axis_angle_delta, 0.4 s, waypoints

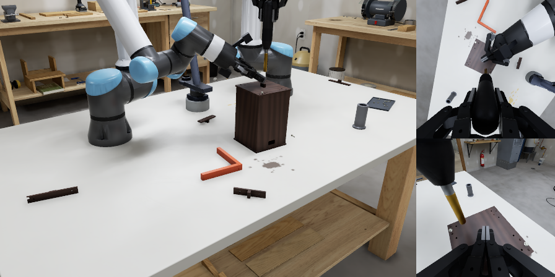R 391 -43 229, 50 69 -53, 81 -58 0, 0. L 377 -1 417, 1 0 -100, -94 -34 -1, 33. Camera 1212 -871 544, -72 55 -42, 61 79 0

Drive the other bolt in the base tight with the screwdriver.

right position: 0.0 0.0 -0.2; rotation: -0.60 0.80 0.09 0.3
left position: 6.0 -6.1 -0.3; rotation: -0.50 0.87 -0.07 0.1; gripper: 2.4
